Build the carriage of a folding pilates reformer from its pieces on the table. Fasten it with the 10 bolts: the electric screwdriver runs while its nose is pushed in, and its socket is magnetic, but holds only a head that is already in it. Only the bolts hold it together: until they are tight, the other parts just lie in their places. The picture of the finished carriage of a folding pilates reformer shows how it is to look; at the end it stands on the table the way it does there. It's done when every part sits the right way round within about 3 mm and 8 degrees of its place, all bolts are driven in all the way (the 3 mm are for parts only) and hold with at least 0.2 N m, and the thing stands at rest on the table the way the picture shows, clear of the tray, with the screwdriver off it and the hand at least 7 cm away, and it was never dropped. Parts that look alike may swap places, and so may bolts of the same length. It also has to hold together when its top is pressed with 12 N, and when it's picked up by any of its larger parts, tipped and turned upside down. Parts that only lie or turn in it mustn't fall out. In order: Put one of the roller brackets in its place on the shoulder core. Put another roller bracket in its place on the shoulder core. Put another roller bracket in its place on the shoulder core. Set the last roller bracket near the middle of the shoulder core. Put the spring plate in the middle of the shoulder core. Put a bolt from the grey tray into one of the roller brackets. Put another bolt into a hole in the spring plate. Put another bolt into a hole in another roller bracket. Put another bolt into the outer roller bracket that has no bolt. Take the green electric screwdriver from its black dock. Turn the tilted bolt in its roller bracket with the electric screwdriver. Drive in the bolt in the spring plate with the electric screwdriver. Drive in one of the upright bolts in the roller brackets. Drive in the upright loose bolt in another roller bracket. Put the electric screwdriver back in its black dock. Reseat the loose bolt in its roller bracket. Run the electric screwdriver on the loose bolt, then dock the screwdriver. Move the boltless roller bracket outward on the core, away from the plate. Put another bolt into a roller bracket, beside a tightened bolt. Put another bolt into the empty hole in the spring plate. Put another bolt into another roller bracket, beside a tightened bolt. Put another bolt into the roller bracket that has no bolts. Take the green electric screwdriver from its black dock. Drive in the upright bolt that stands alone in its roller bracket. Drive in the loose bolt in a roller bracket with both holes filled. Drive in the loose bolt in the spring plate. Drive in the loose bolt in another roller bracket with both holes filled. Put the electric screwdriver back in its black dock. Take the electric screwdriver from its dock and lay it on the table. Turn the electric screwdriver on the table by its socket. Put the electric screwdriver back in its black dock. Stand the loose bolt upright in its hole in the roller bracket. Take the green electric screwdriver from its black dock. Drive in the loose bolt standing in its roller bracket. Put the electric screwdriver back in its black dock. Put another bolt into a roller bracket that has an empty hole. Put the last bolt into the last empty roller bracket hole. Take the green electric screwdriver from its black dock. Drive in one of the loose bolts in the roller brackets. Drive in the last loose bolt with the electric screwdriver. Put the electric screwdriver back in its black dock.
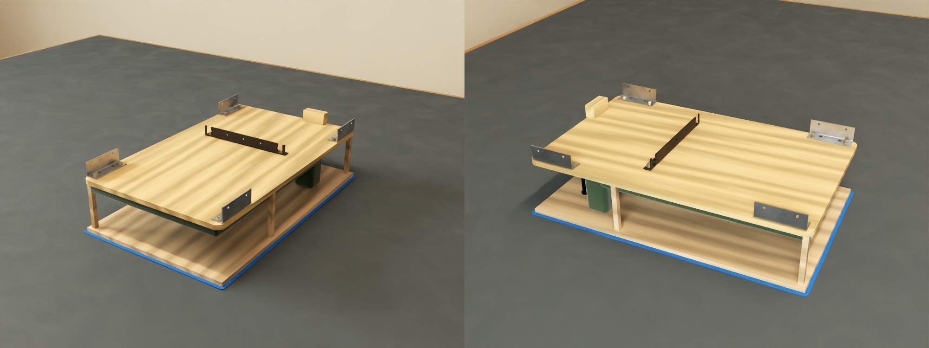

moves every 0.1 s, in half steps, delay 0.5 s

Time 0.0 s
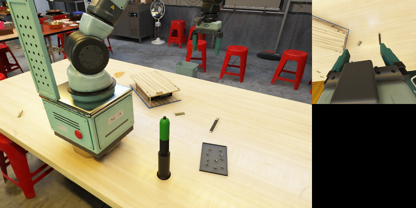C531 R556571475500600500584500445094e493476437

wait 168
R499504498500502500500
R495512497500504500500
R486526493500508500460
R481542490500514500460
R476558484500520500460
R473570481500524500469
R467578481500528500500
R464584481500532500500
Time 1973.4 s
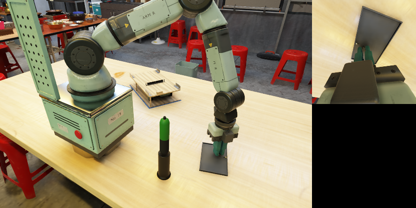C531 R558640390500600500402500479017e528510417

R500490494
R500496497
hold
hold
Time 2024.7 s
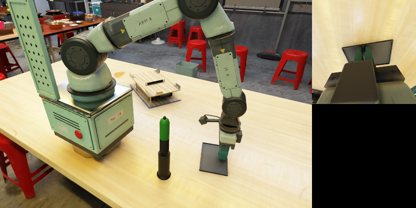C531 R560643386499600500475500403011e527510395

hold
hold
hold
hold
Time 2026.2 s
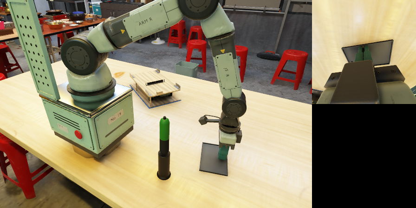C531 R561642386500600500475500403006e527509395

R498498504500538500500
R498500504500538500500
R498500504500538500500
R498500504500538500500
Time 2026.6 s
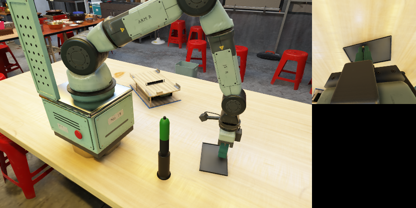C531 R560640386500600500460500408006e527508397

R498500504500538500500
R497500503500538500500
R497500503500538500500
R498500504500538500500
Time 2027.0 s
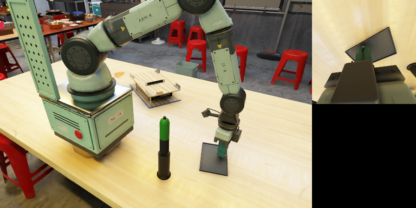C531 R560640387500600500437500423006e527508400

R498500504500538500500
R498500504500538500500
R497500503500538500500
R495500504500538500500
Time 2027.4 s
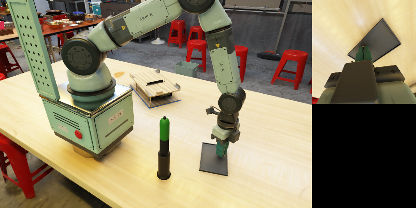C531 R559640388500600500418500443006e527508403

R497500503500538500500
R498502504500536500500
R498504504500530500500
R500506503500520500500
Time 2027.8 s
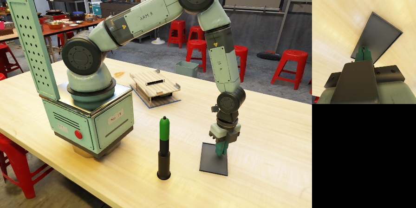C531 R559640389500600500405500468006e527508406

R501510502500510500500
R500512500
R500510500500500500514
R500506500500500500505
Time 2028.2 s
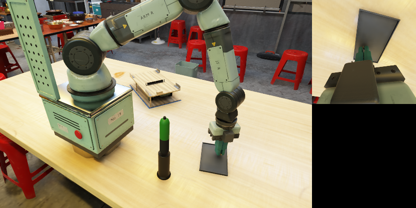C531 R558640389500600500400500493006e528509409

hold
hold
hold
R500496500
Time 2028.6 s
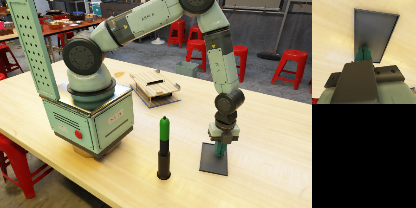C531 R558642390500600500400500497006e528510409

R502492499500500500529
R500484497
R499474493
R498466489
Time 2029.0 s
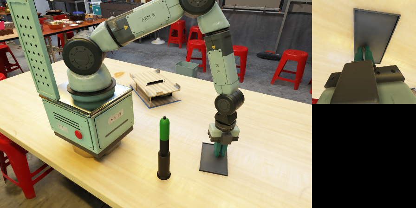C531 R559643390500600500400500498011e529511409

R500460484
R502464485
R501474489
R499486493
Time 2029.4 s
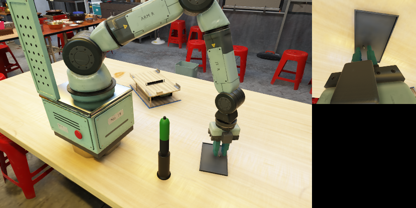C531 R558640389500600500400500498035e527508409

hold
hold
hold
hold
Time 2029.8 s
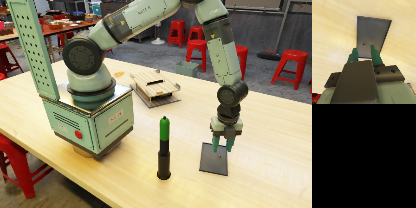C531 R559632386500600500400500498040e525503409

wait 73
R500498500
R500494500
R501488502
R501480502503500500500
R501474502506500500487
R501474502514500501500
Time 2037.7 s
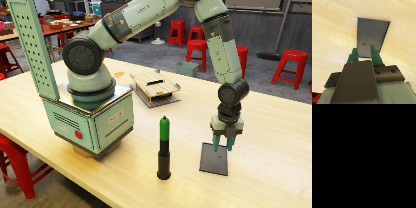C531 R558632386500600500400500498040e524503409

R502480506521498503500
R503490503528498502500
R500502506534498502500
R500508503537498502500
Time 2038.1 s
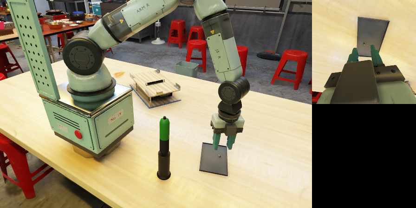C531 R559629386500600502400500498040e523500409

R500510503540498503500
R500508503540498503500
R498508504540498503500
R501506504540498503500
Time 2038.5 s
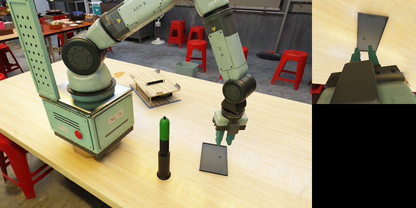C531 R559625387499598518400499496027e522500397

R500506503538500501500
R500504503538500501500
R498504501538498501500
R500504500541498501500
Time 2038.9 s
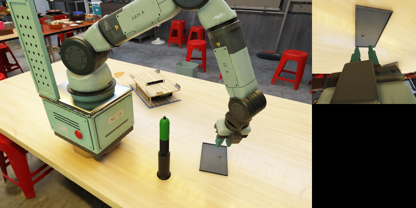C531 R559627388496590544400498494027e523507382

R500504500540500503500
R501506502538500501500
R500506503537498500500
R498510501534498502500
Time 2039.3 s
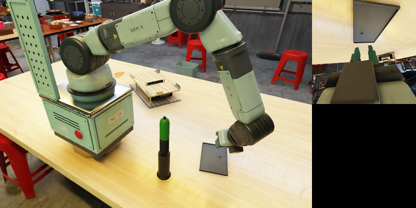C531 R559628388494574567400498493027e523518369

R498516501528500502500
R500520500520500501500
R499520498513500499500
R500516497507500499500
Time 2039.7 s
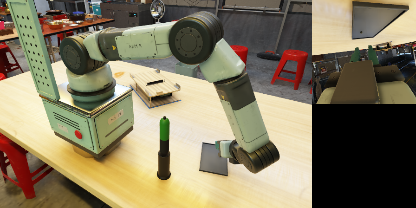C531 R559629388493553585400499492027e522533360

R499514498
R500510500
hold
hold
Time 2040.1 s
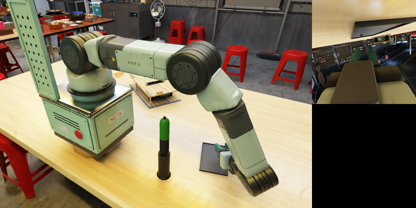C531 R559632388491537593400500491027e521546356

hold
hold
hold
hold
